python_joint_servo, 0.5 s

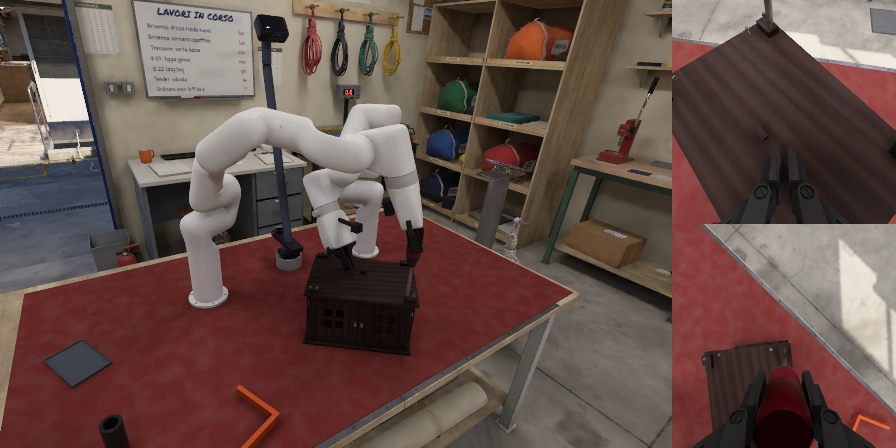R joints 26 18 13 79 -2 64 -6, 570 61 358, 24 23 -94, 70 -71 0, 36. L joints 39 -10 19 138 -44 46 97, 373 5 209, 58 10 -81, 18 -98 0, 7. Camera 1110 -556 762, -74 52 -42, 55 83 5
right.servo_j([0.460, 0.323, 0.225, 1.375, -0.034, 1.119, -0.104])
right.gripper.move(0.036)
left.servo_j([0.676, -0.175, 0.332, 2.403, -0.763, 0.807, 1.701])
left.gripper.move(0.007)

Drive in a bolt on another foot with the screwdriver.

right.servo_j([0.461, 0.329, 0.224, 1.388, -0.037, 1.114, -0.102])
right.gripper.move(0.027)
left.gripper.move(0.009)
